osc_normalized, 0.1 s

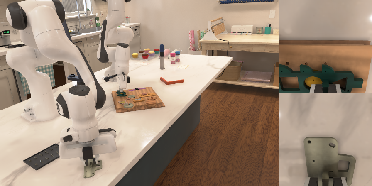R 594 -601 24, 0 0 -100, 77 64 0, 20. L 286 45 46, -9 -9 -99, -67 74 -1, 7. Camera 1167 -1151 567, -50 80 -35, 86 51 -6

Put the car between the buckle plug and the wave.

[0.001, -0.001, -0.006, 0.000, 0.000, 0.000, 0.51, 0.000, 0.000, 0.000, 0.000, 0.000, 0.000, 1.00]
